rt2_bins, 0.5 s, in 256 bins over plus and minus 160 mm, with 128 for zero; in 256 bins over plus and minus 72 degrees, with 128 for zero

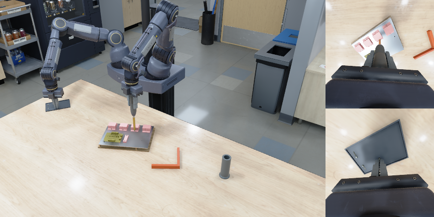R 531 -282 15, 0 0 -100, -58 82 0, 2. L 453 291 193, 3 -2 -100, 13 99 -1, 31. Base. Camera 1390 1195 1007, -67 -51 -54, -60 80 -2

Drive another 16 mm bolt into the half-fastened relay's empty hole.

0 123 145 152 135 137 116 255 128 125 144 128 128 128 255 128 128 128
